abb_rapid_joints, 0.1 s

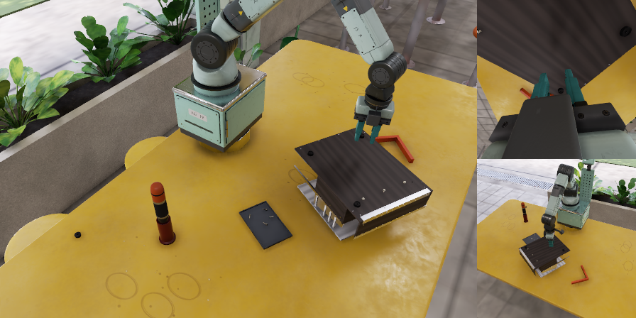R joints -15 39 -13 99 14 45 65, 492 29 208, -4 3 -100, -94 -33 2, 31. Camera 673 -879 911, -42 60 -68, 82 57 0
MoveAbsJ [-15.4,38.9,-13.1,99.2,14.4,45.5,65.1], vmax, fine, tool0;
g_MoveTo 31.5;

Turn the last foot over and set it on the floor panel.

MoveAbsJ [-9.3,39.6,-14.3,97.1,16.6,48.2,63.9], vmax, fine, tool0;
